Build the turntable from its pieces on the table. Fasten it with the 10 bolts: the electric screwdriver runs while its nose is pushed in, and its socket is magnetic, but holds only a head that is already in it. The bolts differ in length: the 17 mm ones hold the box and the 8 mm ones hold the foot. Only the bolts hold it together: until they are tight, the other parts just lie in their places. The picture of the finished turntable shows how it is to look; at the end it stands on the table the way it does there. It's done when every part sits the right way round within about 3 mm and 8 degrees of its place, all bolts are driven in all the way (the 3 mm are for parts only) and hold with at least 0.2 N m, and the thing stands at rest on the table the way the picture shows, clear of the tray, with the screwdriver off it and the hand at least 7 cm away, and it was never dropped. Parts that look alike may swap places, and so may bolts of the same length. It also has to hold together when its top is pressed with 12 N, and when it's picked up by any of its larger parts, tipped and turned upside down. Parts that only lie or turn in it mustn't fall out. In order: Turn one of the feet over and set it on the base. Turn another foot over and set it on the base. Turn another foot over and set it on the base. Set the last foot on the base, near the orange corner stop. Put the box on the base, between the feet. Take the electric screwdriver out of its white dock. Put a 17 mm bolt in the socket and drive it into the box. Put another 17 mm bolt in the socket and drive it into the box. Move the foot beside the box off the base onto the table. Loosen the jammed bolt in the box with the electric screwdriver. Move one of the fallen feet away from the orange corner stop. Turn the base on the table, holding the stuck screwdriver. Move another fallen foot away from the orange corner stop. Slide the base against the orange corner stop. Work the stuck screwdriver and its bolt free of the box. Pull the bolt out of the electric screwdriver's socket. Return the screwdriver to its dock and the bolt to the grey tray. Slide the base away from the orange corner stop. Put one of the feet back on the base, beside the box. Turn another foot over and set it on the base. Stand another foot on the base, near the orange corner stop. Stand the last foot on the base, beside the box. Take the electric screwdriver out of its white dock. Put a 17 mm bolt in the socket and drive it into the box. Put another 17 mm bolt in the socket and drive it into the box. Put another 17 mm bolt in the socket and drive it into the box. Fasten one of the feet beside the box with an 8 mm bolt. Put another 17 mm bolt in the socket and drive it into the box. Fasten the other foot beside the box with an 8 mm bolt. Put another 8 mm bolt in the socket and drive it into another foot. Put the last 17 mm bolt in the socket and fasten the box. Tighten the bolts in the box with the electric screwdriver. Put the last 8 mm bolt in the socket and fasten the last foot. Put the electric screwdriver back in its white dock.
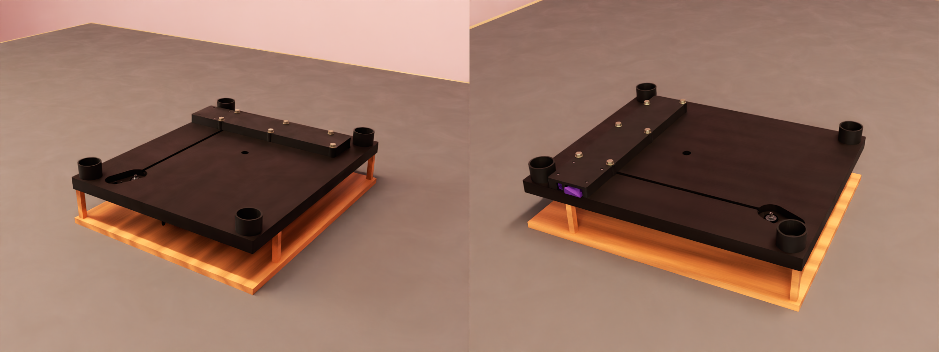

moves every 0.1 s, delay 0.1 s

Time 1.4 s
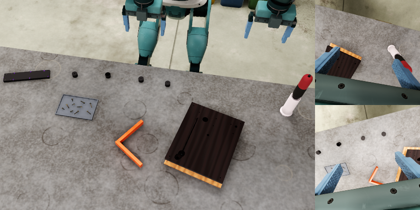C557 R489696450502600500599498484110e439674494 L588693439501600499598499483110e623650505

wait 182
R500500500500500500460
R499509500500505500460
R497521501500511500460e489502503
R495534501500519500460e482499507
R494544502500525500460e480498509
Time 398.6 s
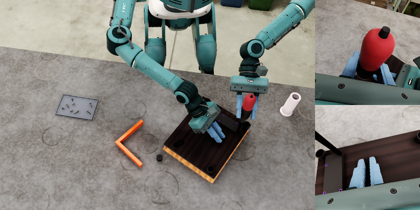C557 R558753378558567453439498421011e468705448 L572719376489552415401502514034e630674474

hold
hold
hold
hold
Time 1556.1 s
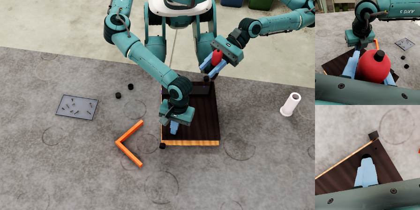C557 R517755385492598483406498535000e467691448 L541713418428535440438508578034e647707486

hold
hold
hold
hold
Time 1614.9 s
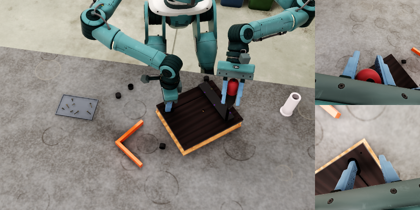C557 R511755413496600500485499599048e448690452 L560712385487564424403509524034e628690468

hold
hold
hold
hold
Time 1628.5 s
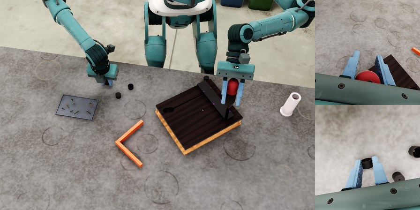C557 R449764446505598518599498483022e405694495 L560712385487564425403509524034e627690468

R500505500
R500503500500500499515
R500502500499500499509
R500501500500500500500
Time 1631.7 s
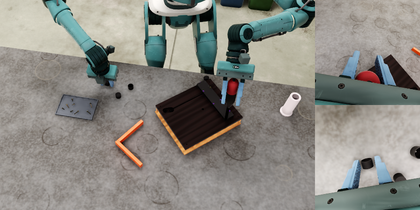C557 R449766446506598518599497483031e405694495 L560712385487564425403509524034e627690468

hold
hold
hold
hold
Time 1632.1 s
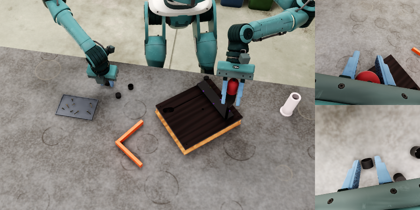C557 R449766446506598518599497483031e405694495 L560712385487564424403509524034e627690468

hold
hold
hold
hold
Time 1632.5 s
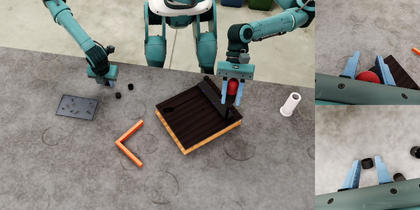C557 R449766446506598518599497483031e405694495 L560712385487564424403509524034e627690468

L500503500
L500502500
hold
hold
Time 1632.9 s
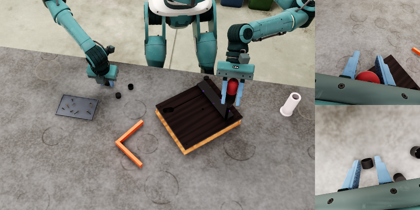C557 R449766446506598518599497483031e405694495 L560712385487564424403509524034e628690468

hold
hold
hold
hold
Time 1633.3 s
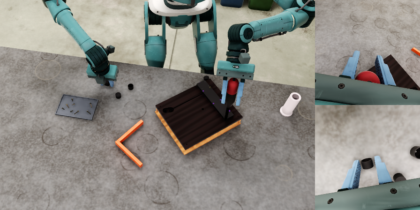C557 R449766446506598518599497483031e405694495 L560712385487564424403509524034e628690468

hold
hold
hold
hold
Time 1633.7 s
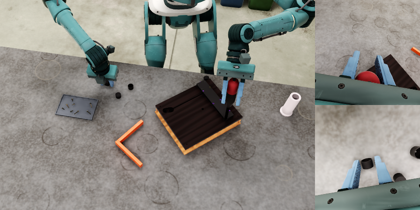C557 R449766446506598518599497483031e405694495 L560712385487564425403509524034e628690468

hold
hold
hold
hold
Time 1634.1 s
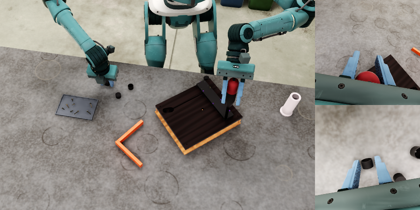C557 R449766446506598518599497483031e405694495 L560712385487564424403509524034e628690468

hold
hold
hold
hold
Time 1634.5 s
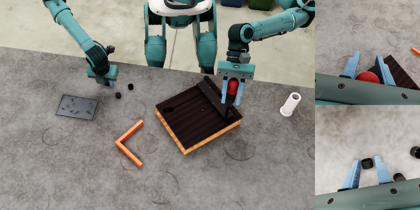C557 R449766446506598518599497483031e405694495 L560712385487564424403508524034e628691468

hold
hold
R500501499
hold
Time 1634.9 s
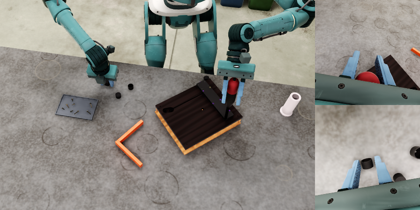C557 R449766446506598518599497483031e405694495 L560712385487564424403508523034e628691468

hold
hold
hold
R500500500
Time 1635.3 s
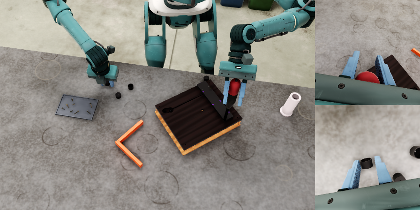C557 R449766446506598518599497483031e405694495 L561712384487564425403506523035e628691468

R500492500
R500480501500500500470
R504474498499508500500
R511476494499518499500
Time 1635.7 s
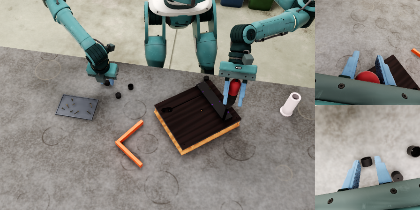C557 R449761446505598518599498484026e405693495 L561712384487565425403506522035e628691468

R516484490499525498500e502494494
R519492488499530498500
R520496488499532498500
R520498488499532497500
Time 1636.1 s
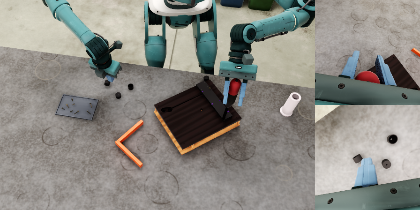C557 R457754442514598512583495445000e406691493 L561711384487566426403507523036e627689468

R520497488499533497500
R519497488499533498500
R520496488499533498500
R519496489499532498500
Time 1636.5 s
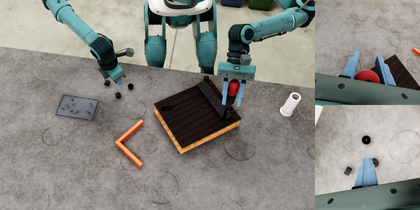C557 R465753437520598502547492412000e407692490 L560712384488565425403509523035e626690467

R519496489499532498500e504497492
R519497489498532498500
R519496488498533498500
R518497487499533498500
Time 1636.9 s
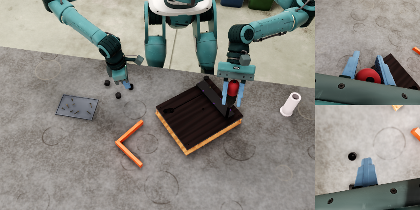C557 R473751433521597491506490401000e408691487 L560712384488566426403509524034e627689467

R517497487499533498500
R517497488499533498500e510497484
R517496489499533498500
R517495489498533498500
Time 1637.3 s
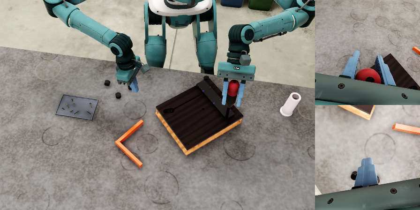C557 R483750427515597479452489413000e414691479 L560712384488566426403509524034e627690467

R517495488498533498500
R518495488499532498500
R517496488499532498500
R517496489499533498500e523497478
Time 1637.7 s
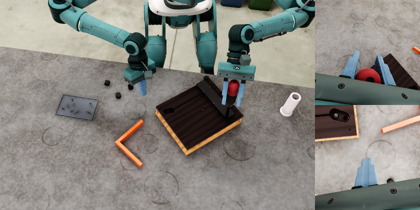C557 R491748421505596472416489447000e422691470 L560712384488566426403509524034e627690467

R517497489499533498500
R518496489498533498500
R517496490498533498500
R516496491499532498500
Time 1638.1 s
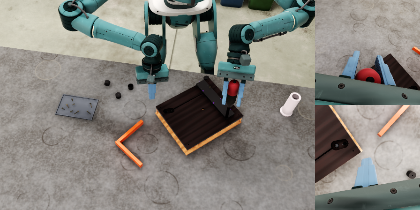C557 R499746416493595470401491494000e433691460 L560712384488566426403509524034e627690468

R515497491499532498500e529497483
R515497491499532498500
R516495491499533498500
R517495491499532498500
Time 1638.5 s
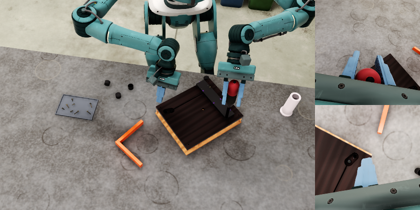C557 R506745411482595475410494543000e446690453 L560712384488566426403509524034e627690468

R516500492498529499500
R513507494498524499500
R508514496499515499500
R502518499500506499500
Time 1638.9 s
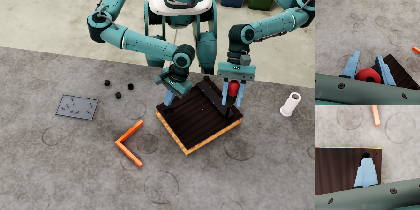C557 R513746407475595482434497575000e456692450 L560712384488566426403509523034e627690468

R499514500
hold
hold
hold
